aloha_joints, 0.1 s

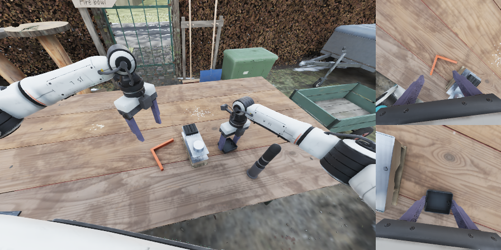R joints 68 19 -80 62 -110 82 9, 559 -135 27, 0 0 -100, 55 -83 0, 79. L joints 79 48 -72 103 -92 98 124, 455 214 208, -1 -7 -100, 94 -35 1, 93. Torso joints 381. Base. Head 9 47. Camera 149 12 590, 67 11 -73, 16 -99 0
[1.382, 0.835, -1.261, 1.805, -1.601, 1.717, 2.159, 0.72, 1.179, 0.326, -1.401, 1.079, -1.916, 1.432, 0.162, 0.62, 0.381, 0.000, 0.000, 0.000, 0.157, 0.822]

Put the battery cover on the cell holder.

[1.317, 0.906, -1.196, 1.764, -1.482, 1.635, 2.166, 0.72, 1.204, 0.369, -1.377, 1.150, -1.887, 1.454, 0.145, 0.59, 0.381, 0.000, 0.000, 0.000, 0.156, 0.821]
